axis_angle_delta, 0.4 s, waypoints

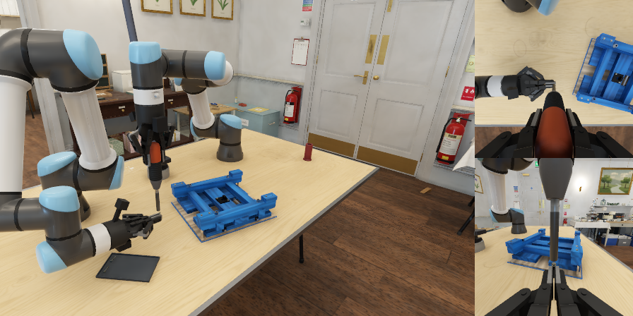R 424 -291 104, -1 99 -10, 100 2 1, 2. L 424 -273 306, 2 0 -100, 0 100 0, 36. Camera 1106 -685 624, -62 69 -38, 73 68 4

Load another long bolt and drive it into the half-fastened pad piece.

right position: 0.0 -0.1 0.4; rotation: 0.44 0.76 -0.48 1.2; gripper: 0.0
left position: 0.0 0.0 0.2; rotation: -0.82 -0.56 -0.09 0.1; gripper: 0.1
